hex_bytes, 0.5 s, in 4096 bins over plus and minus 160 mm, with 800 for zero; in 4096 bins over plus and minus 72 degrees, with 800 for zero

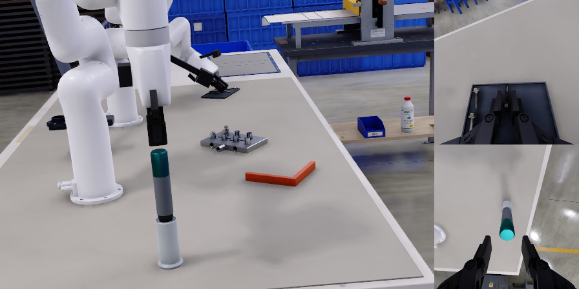R -131 323 1149, 0 100 0, 12 0 -99, 50. L -29 552 2501, 71 66 -24, -41 12 -90, 13. Camera 588, -2 30 95, 100 7 0

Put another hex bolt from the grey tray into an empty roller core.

7FF80180080080080070FAC08F46927CF7B0793FFF
